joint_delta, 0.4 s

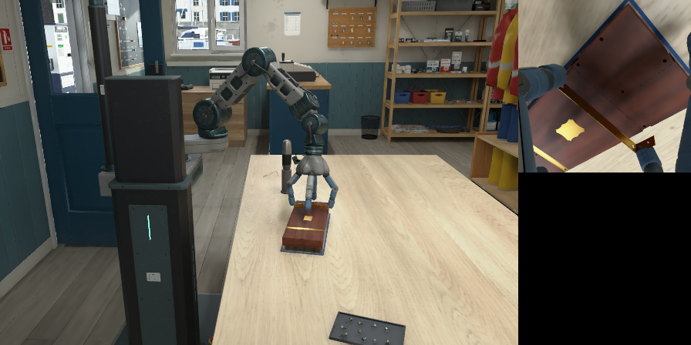R joints 73 35 37 104 15 36 -20, -89 -518 833, -21 3 -98, -13 -99 -1, 107, tips 0 -62 157, 107 0 151, 0 64 157, -107 0 150. Torso joints 588. Base. Camera -1498 -456 1374, 95 8 -30, 8 -100 -1

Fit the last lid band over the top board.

R477471560362527632741485t500505500i500500500m500492500r500500500
